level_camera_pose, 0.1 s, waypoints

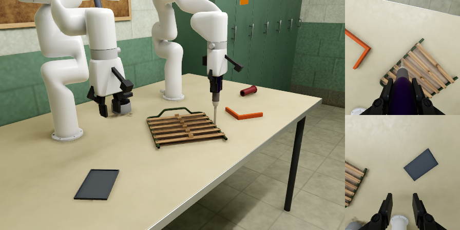R -197 292 813, 0 100 0, -68 0 -73, 40. L 173 317 1119, 2 100 -1, -55 0 -84, 36. Camera 512, -1 37 93, 100 2 0
R451573453500600500432500427040 L543579530502600499445500416036

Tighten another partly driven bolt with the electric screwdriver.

L543581530502600499445500416000
